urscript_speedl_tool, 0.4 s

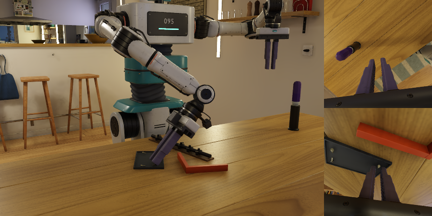R -21 354 904, -60 77 -22, 35 0 -94, 13. L 480 92 1345, 0 100 0, -100 0 -2, 15. Base. Camera 379, 0 20 98, 100 0 0

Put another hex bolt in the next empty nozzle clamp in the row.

speedl(in_tool([0.009, 0.001, 0.011, 0.03, 0.00, 0.04]), a=5) # right
rq_move(229) # right
speedl(in_tool([0.000, 0.000, 0.000, 0.00, 0.00, 0.00]), a=5) # left
rq_move(225) # left
set_base([0.000, 0.000, 0.000])
